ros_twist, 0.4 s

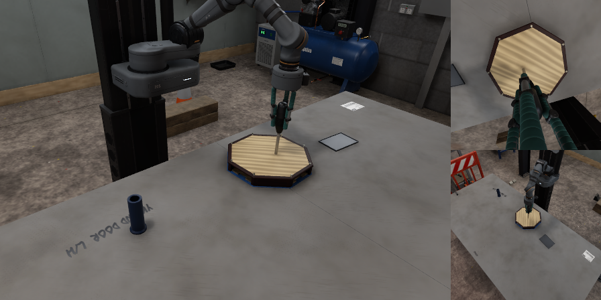R 504 260 174, -1 0 -100, 43 -90 0, 36. Base. Camera 1184 -618 715, -63 58 -52, 66 75 4

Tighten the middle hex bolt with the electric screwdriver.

twist: {linear: {x: 0.000, y: 0.000, z: 0.000}, angular: {x: 0.00, y: 0.00, z: 0.00}}
gripper: {position: 0.026}
cmd_vel: {linear: {x: 0.000, y: 0.000}, angular: {z: 0.000}}
